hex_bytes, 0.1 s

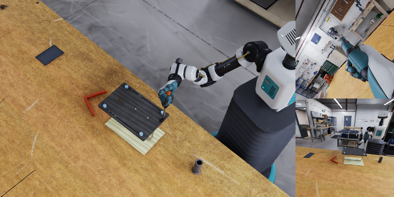R 176 1316 907, 31 -5 -95, -95 -3 -31, 0, tips 64 96 79, 22 32 66, 5 30 66, -12 31 68, -28 39 71. Base. Camera 1703, 4 81 58, 100 -5 0

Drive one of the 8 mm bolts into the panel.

7CE8058017FF812802FFF800800800800800800800800800800800800800800800800800800
